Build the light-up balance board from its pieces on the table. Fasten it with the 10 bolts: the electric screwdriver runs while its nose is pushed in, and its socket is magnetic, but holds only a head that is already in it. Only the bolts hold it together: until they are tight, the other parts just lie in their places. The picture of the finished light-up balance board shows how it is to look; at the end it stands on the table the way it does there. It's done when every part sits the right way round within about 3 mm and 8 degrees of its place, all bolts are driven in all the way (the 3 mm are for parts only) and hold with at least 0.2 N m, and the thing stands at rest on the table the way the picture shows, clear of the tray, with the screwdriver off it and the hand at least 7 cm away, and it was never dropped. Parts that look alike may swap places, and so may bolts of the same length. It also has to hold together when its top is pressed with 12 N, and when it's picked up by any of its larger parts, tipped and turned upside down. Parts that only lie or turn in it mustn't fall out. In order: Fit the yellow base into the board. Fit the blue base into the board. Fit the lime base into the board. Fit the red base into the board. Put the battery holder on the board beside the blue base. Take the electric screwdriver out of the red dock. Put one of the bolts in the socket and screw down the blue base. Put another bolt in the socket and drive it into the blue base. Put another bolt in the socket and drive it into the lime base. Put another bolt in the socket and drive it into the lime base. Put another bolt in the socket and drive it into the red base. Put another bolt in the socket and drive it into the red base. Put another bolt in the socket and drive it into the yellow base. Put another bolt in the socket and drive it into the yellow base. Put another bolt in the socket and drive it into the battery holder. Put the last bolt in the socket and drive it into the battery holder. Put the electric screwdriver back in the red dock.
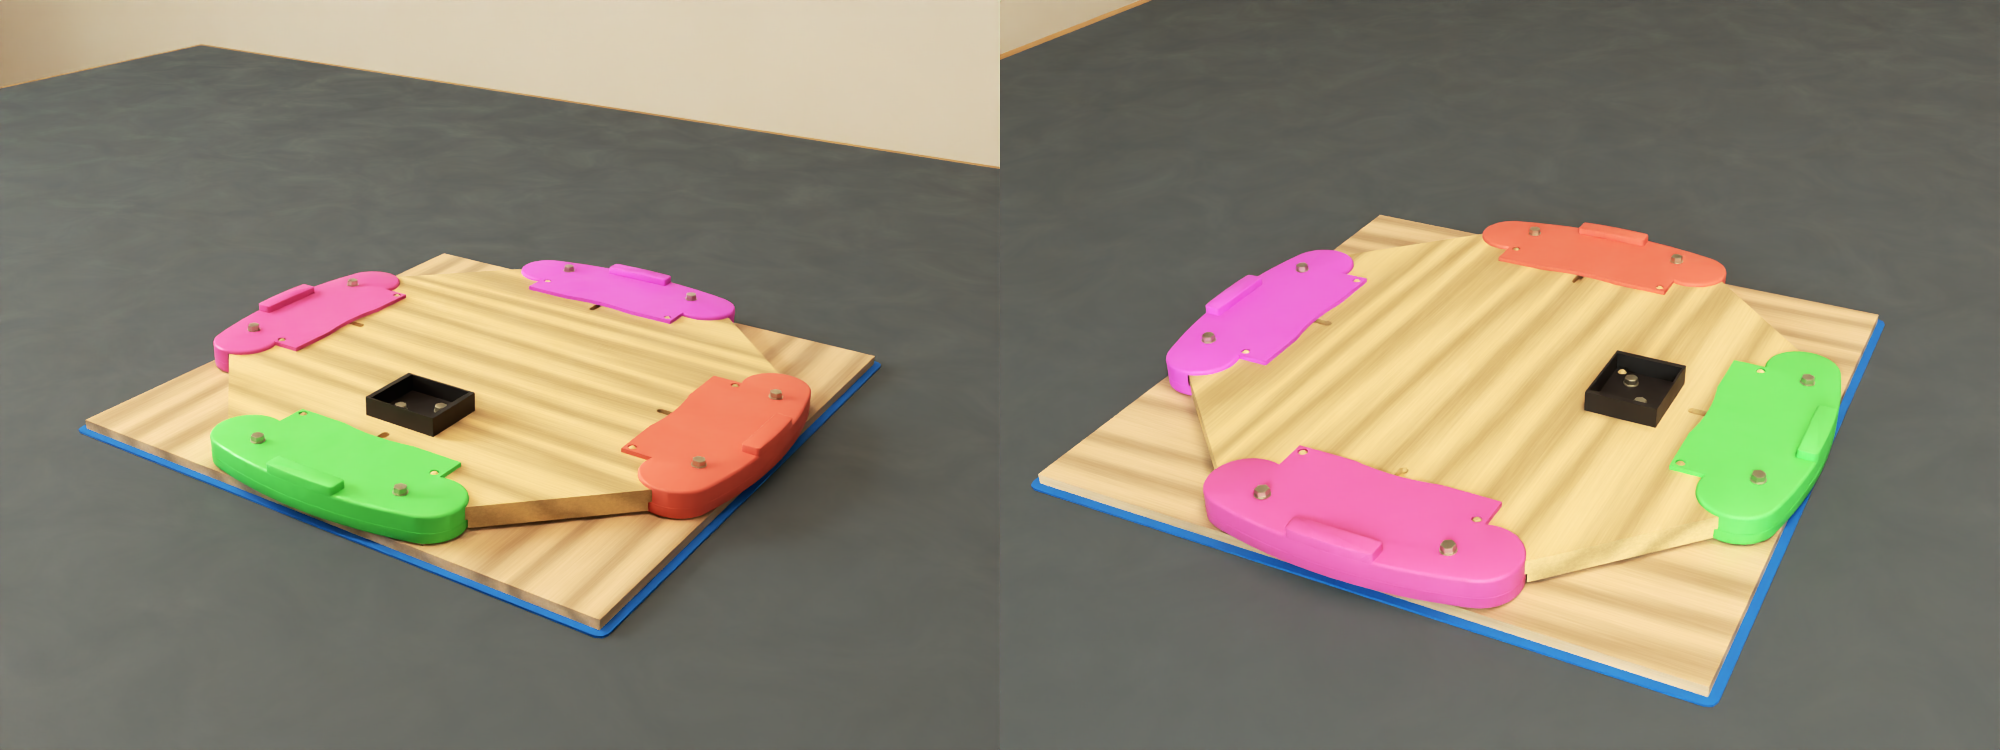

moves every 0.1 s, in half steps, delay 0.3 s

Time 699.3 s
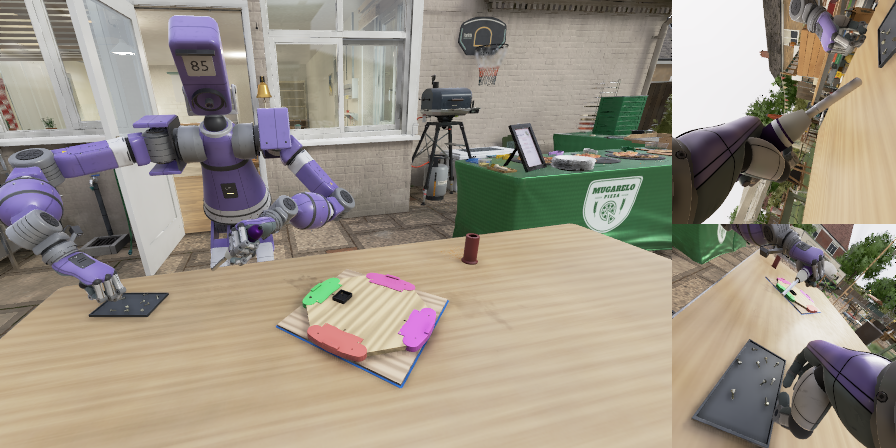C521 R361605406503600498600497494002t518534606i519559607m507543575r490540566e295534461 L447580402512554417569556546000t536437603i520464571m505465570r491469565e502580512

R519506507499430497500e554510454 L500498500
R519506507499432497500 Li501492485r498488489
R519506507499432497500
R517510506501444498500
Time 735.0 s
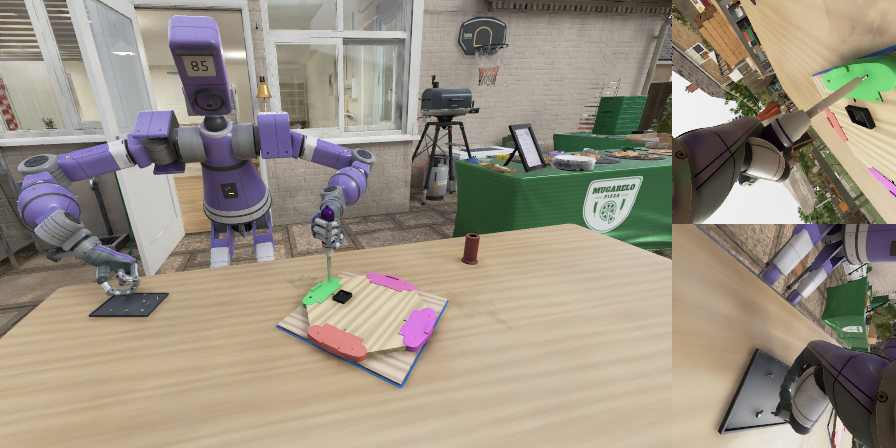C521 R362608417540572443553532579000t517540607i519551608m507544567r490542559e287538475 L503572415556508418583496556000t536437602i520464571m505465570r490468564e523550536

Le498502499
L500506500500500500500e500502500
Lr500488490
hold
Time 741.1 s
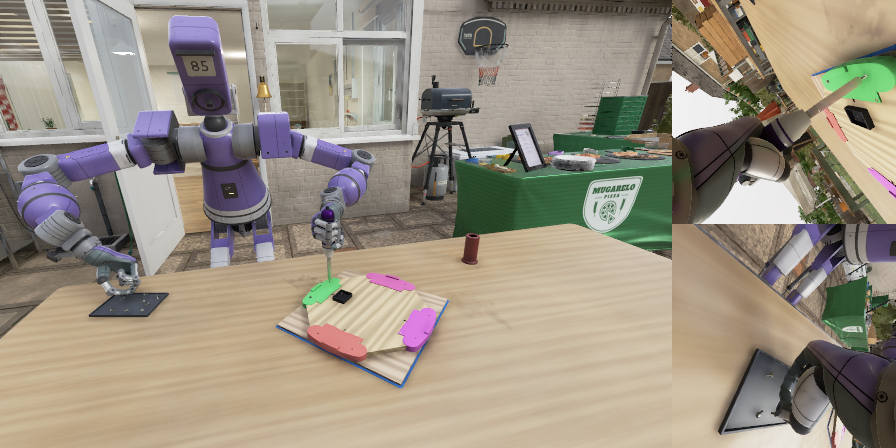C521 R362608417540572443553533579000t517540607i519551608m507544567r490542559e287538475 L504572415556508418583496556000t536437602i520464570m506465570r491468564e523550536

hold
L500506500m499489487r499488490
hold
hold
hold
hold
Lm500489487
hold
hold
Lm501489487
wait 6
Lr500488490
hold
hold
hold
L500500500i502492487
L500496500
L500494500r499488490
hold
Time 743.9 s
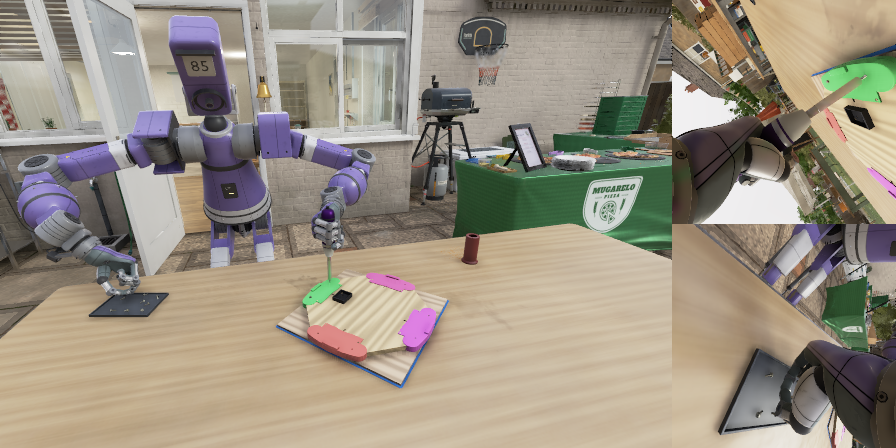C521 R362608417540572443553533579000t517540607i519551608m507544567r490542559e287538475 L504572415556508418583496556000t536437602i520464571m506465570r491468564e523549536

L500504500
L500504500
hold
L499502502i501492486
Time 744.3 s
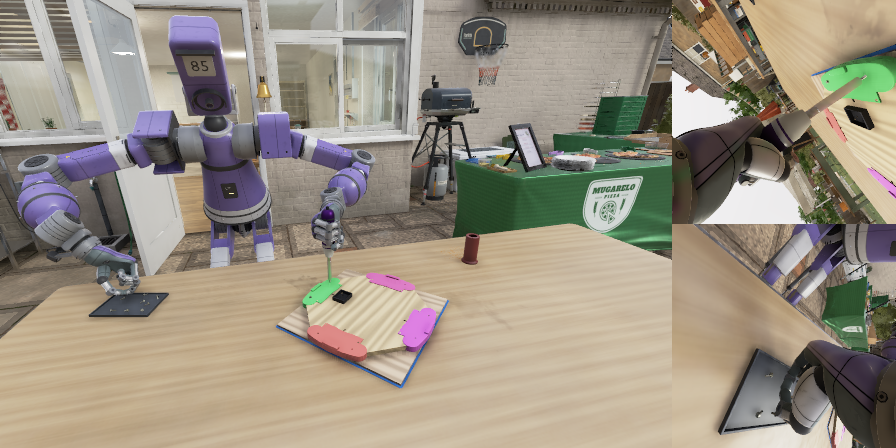C521 R362608417540572443553533579000t517540607i519551608m507544567r490542559e287538475 L504573415556507418583496556000t536437602i520464571m505465570r491468564e523550536

hold
hold
Lm500489487
hold
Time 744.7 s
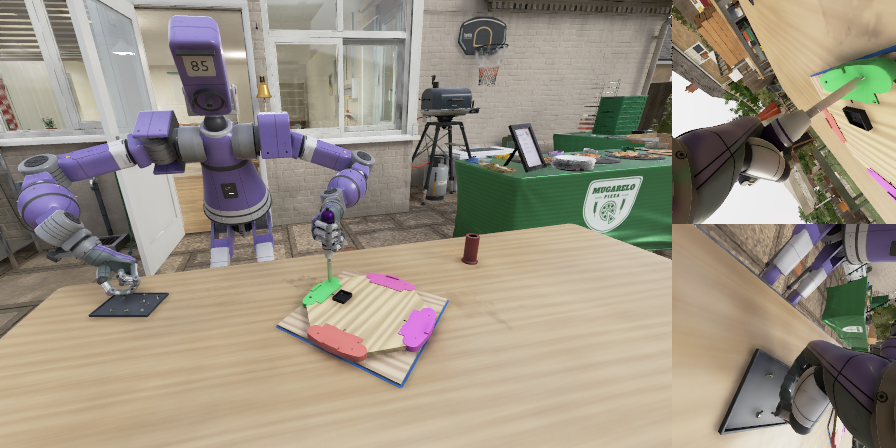C521 R362608417540572443553533579000t517540607i519551608m507544567r490542559e287538475 L504573415556507418583496556000t536437602i520464571m505465570r491468564e523551536

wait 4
Lm501489488
Lr499488491
hold
hold
hold
Lm500490487r499488490
hold
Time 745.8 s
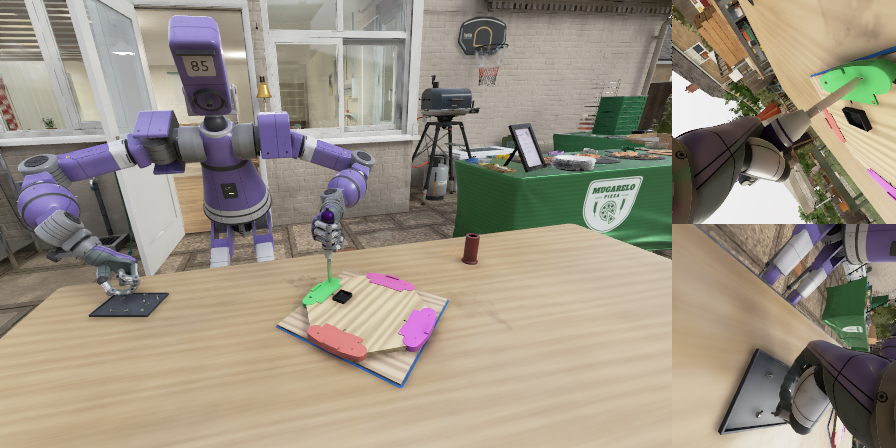C521 R362608417540572443553533579000t517540607i519551608m507544567r490542559e287538475 L504573415556507418583496556000t536437602i520464571m506465570r491468564e523551536

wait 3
L502500501
L502506501
L500514500
L500520500m499490487
hold
hold
L499512502
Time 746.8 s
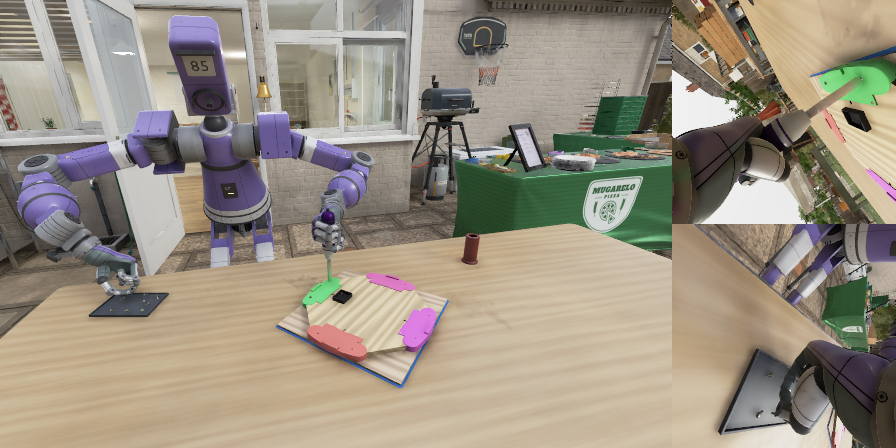C521 R362608417540572443553533579000t517540607i519551608m507544567r490542559e287538475 L504574415556508418583496556000t536437602i520464571m506465570r491468564e522552536

Lm500490487
hold
hold
hold
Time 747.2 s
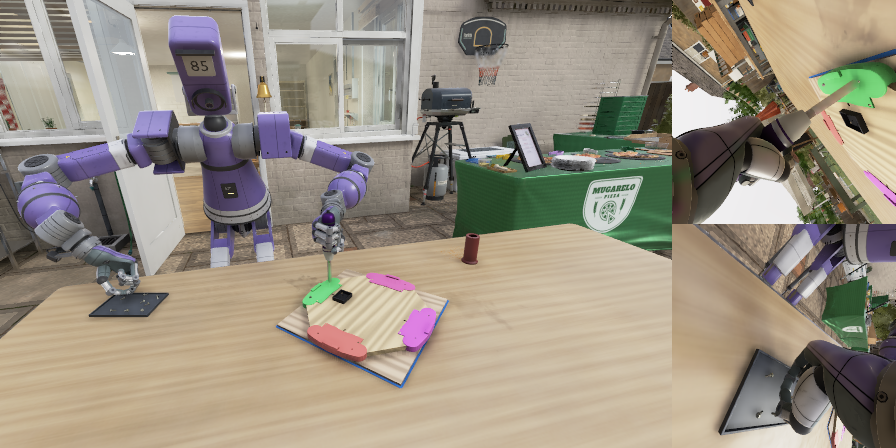C521 R362608417540572443553533579000t517540607i519551608m507544567r490542559e287538475 L504575415556509418583496556000t535437602i520464571m505465570r491468564e522552536

Lm501490487e488524508
L499508502
hold
hold
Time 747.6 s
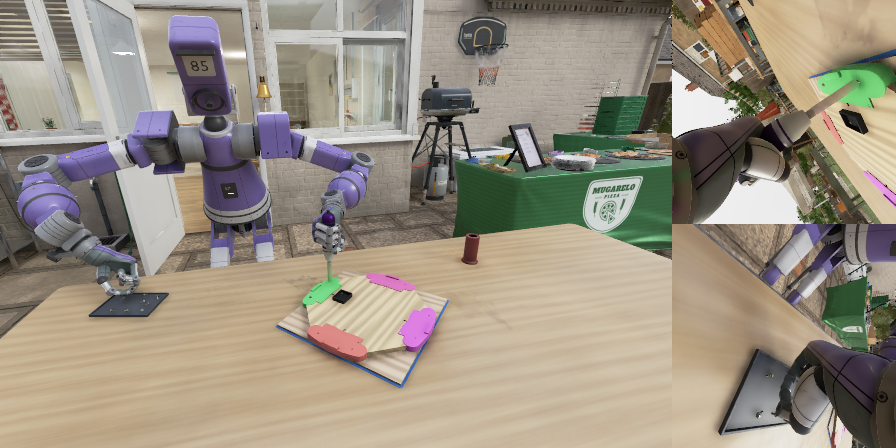C521 R362608417540572443553533579000t517540607i519551608m507544567r490542559e287538475 L504575415556509418583496556000t535437602i520464571m505465570r491468564e522553536

hold
hold
hold
hold
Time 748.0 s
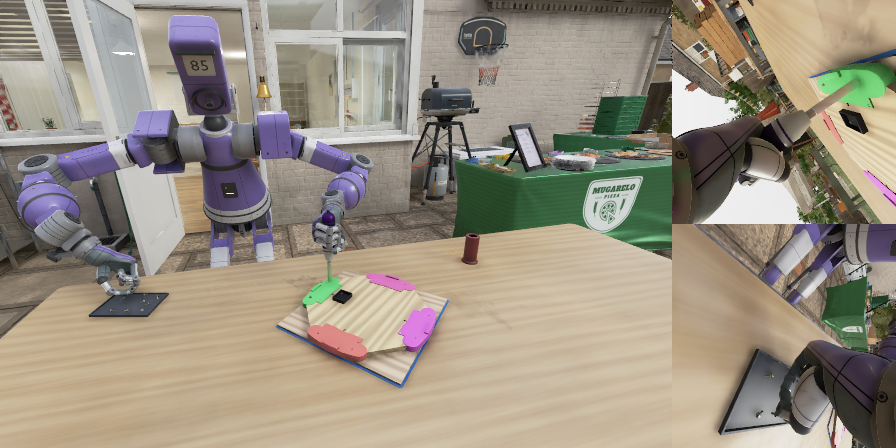C521 R362608417540572443553533579000t517540607i519551608m507544567r490542559e287538475 L504575415556508418583496556000t535437602i520464571m506465570r491468564e521554537

hold
hold
hold
Lm500490487
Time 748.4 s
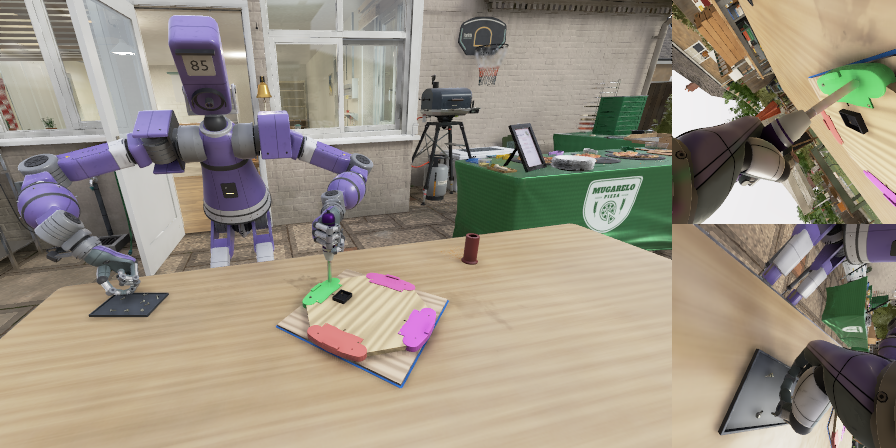C521 R362608417540572443553533579000t517540607i519551608m507544567r490542559e287538475 L504575415556508418583496556000t535437602i520464571m506465570r491468564e521554537

hold
hold
hold
hold
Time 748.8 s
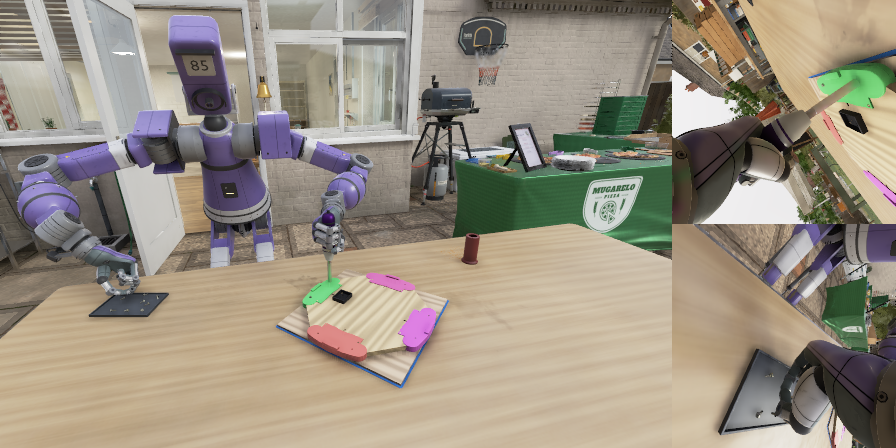C521 R362608417540572443553533579000t517540607i519551608m507544567r490542559e287538475 L504575415556508418583496556000t535437602i520464571m506465570r491468564e521554537

hold
hold
hold
hold
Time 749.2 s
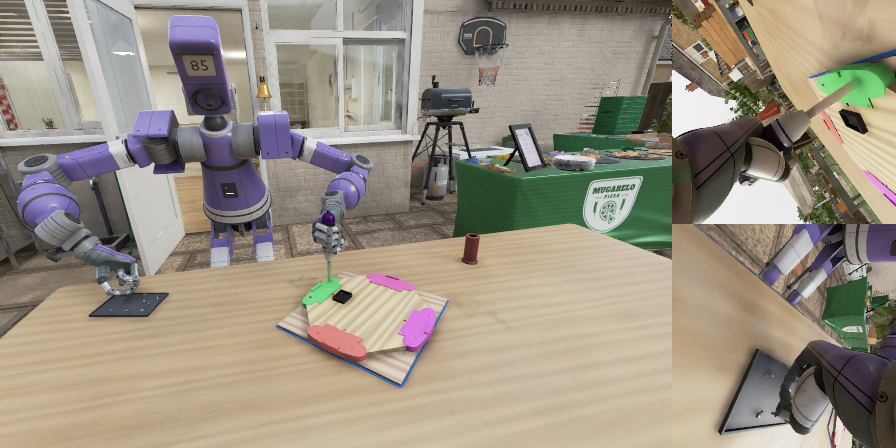C521 R362608417540572443553533579000t517540607i519551608m507544567r490542559e287538475 L504575415556508418583496556000t535437602i520464571m506465570r491468564e521554537

hold
hold
L500508500
hold
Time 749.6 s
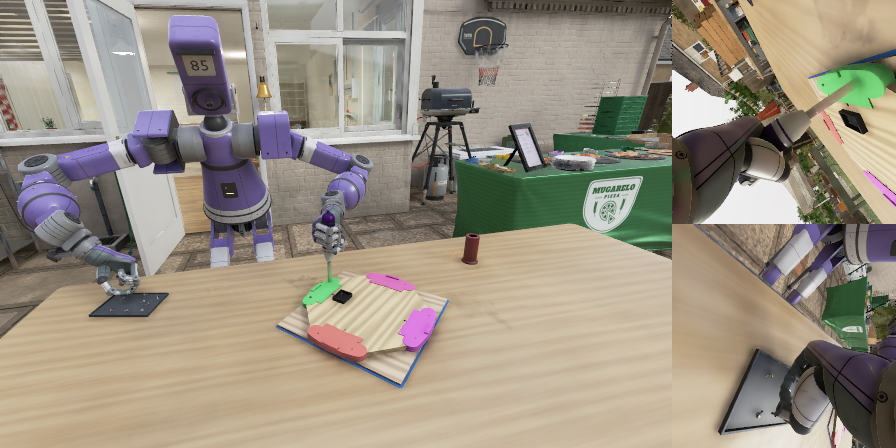C521 R362608417540572443553533579000t517540607i519551608m507544567r490542559e287538475 L504575415556508418583496556000t535437602i520464571m506465570r491468564e521554537

hold
Li502492486
hold
hold
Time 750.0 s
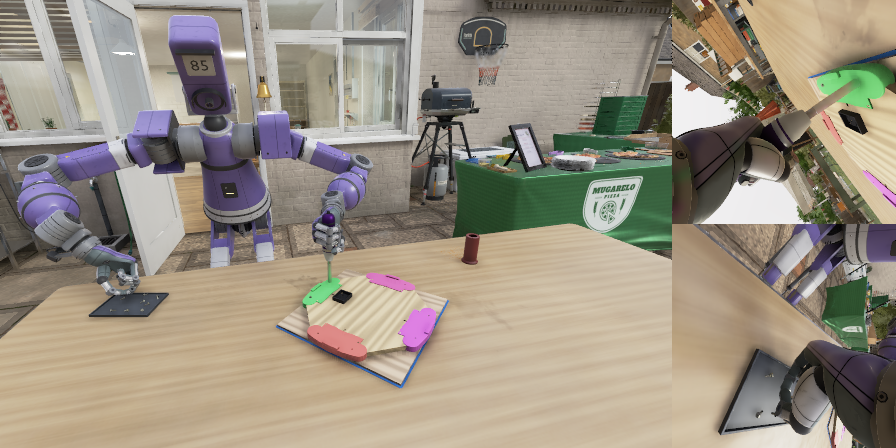C521 R362608417540572443553533579000t517540607i519551608m507544567r490542559e287538475 L504575415557508418582496557000t535437602i520464570m506465569r491468563e521554537

hold
L499508502
hold
hold
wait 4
